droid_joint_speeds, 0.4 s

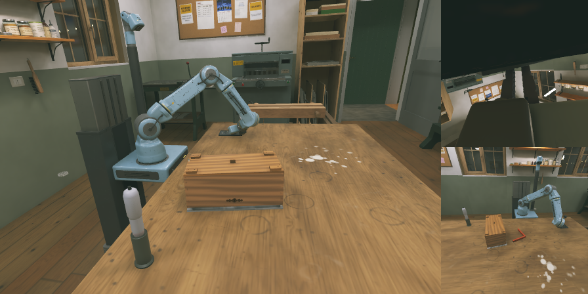R joints -38 53 -16 95 38 93 2, 444 366 17, -55 59 -59, -73 -68 0, 11. Torso joints 404. Base. Camera 661 -1092 479, -20 91 -35, 98 19 -5

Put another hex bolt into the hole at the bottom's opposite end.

[0.01, 0.00, 0.01, 0.00, 0.00, 0.01, -0.01, 1.00, 0.000, 0.000, 0.000, 0.000]
